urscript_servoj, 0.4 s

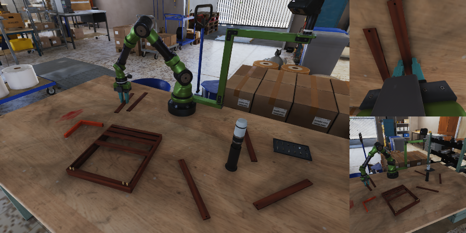R joints 41 34 -36 117 20 45 -130, 117 -351 15, 0 0 -100, 34 -94 0, 25. Camera 871 459 586, -72 -42 -54, -51 86 1
servoj([0.7199, 0.5931, -0.6292, 2.0452, 0.3421, 0.7881, -2.2604])
rq_move(188)

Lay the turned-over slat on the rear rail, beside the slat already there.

servoj([0.7133, 0.5794, -0.6385, 2.0471, 0.3262, 0.8002, -2.2559])
rq_move(197)
